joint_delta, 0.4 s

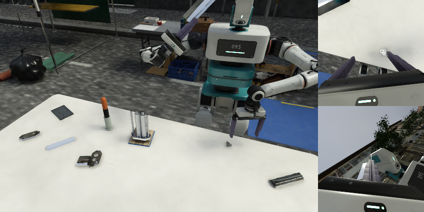R joints 39 69 -29 114 31 74 2, 299 -218 619, -34 64 69, -23 65 -72, 0. L joints 89 28 -105 99 -94 75 -90, 441 103 89, 0 0 -100, 32 -95 0, 126. Torso joints 375. Base. Camera 1382 -84 887, -78 -23 -58, -27 96 -2

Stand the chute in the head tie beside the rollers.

R553506471435349585566499 L500500500500500500500500 B500500500
